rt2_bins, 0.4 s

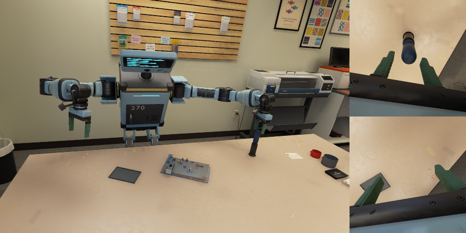R 453 -382 232, 12 -12 -98, -71 -70 0, 110. L 474 691 192, 0 -1 -100, -100 -1 0, 56. Base. Camera 1467 -184 731, -89 27 -38, 26 96 7

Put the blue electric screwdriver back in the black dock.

0 128 128 128 128 128 128 0 127 127 153 128 128 128 126 128 128 128
